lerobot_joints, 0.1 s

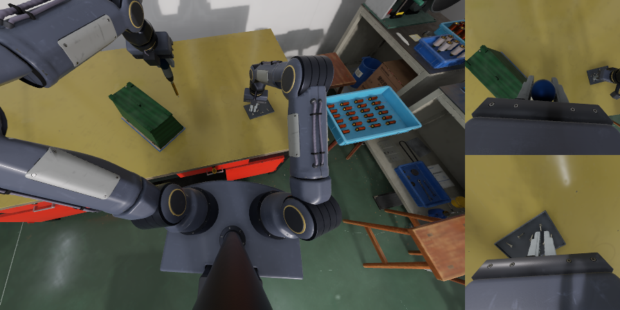R joints -19 65 -15 66 -8 54 22, 594 -81 791, 0 0 -100, 8 100 0, 7. L joints 9 8 19 94 -33 56 23, 515 258 1103, 47 4 -88, 8 -100 0, 36. Torso joints 480. Base. Camera 32 4 1469, 39 2 -92, 5 -100 0
{"right_j1.pos": -19.0, "right_j2.pos": 65.3, "right_j3.pos": -14.5, "right_j4.pos": 66.0, "right_j5.pos": -7.9, "right_j6.pos": 54.1, "right_j7.pos": 21.8, "right_grip.pos": 6, "left_j1.pos": 8.8, "left_j2.pos": 8.5, "left_j3.pos": 19.1, "left_j4.pos": 93.9, "left_j5.pos": -33.2, "left_j6.pos": 56.1, "left_j7.pos": 22.6, "left_grip.pos": 32, "t1.pos": 479.9, "forward.pos": 0.0, "left.pos": 0.0, "turn_left.pos": 0.0}

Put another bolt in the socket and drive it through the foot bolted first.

{"right_j1.pos": -18.9, "right_j2.pos": 65.4, "right_j3.pos": -14.5, "right_j4.pos": 66.1, "right_j5.pos": -7.8, "right_j6.pos": 53.8, "right_j7.pos": 21.9, "right_grip.pos": 8, "left_j1.pos": 14.1, "left_j2.pos": 8.9, "left_j3.pos": 16.4, "left_j4.pos": 90.6, "left_j5.pos": -29.0, "left_j6.pos": 54.8, "left_j7.pos": 13.6, "left_grip.pos": 0, "t1.pos": 480.0, "forward.pos": 0.0, "left.pos": -0.1, "turn_left.pos": 0.0}
